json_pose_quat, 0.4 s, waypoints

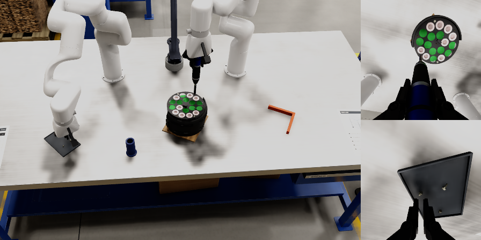R 485 -511 42, -23 -12 -97, 46 -89 0, 8. L 355 70 320, 0 -1 -100, 26 -97 1, 34. Camera 1558 -116 1337, -65 7 -75, 8 100 2
{"right": {"position": [0.485, -0.511, 0.042], "rotation": [0.030, 0.963, 0.235, -0.127], "gripper": 0.008}, "left": {"position": [0.355, 0.070, 0.320], "rotation": [0.004, 0.992, 0.129, 0.001], "gripper": 0.034}}

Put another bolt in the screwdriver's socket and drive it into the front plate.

{"right": {"gripper": 0.009}, "left": {"position": [0.356, 0.069, 0.321], "rotation": [0.003, 0.992, 0.129, 0.001], "gripper": 0.000}}
